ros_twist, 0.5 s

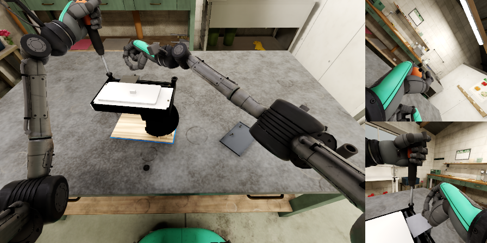R 650 191 239, 0 77 -64, 73 44 53, 0, tips 18 42 106, 19 53 107, 6 45 65, -10 43 58, -22 41 52. L 667 202 408, 46 -89 8, -88 -46 -11, 0, tips 36 -63 103, 20 -36 70, 6 -35 69, -9 -32 64, -22 -32 59. Base. Camera 136 -2 530, 64 -1 -77, -1 -100 0

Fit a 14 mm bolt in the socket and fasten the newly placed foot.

right_twist: {linear: {x: 0.000, y: 0.000, z: 0.000}, angular: {x: 0.00, y: 0.00, z: 0.00}}
right_gripper: {position: 0.000}
right_thumb: {thumb_x: 0.000, thumb_y: 0.000, thumb_z: 0.000}
right_index: {index_x: 0.000, index_y: 0.000, index_z: 0.000}
right_middle: {middle_x: 0.000, middle_y: 0.000, middle_z: 0.000}
right_ring: {ring_x: 0.000, ring_y: 0.000, ring_z: 0.000}
right_little: {little_x: 0.000, little_y: 0.000, little_z: 0.000}
left_twist: {linear: {x: 0.001, y: 0.000, z: -0.003}, angular: {x: 0.00, y: 0.00, z: 0.00}}
left_gripper: {position: 0.000}
left_thumb: {thumb_x: 0.000, thumb_y: 0.000, thumb_z: 0.000}
left_index: {index_x: -0.001, index_y: 0.000, index_z: -0.002}
left_middle: {middle_x: 0.000, middle_y: 0.000, middle_z: 0.000}
left_ring: {ring_x: 0.000, ring_y: 0.000, ring_z: 0.000}
left_little: {little_x: 0.000, little_y: 0.000, little_z: 0.000}
cmd_vel: {linear: {x: 0.000, y: 0.000}, angular: {z: 0.000}}
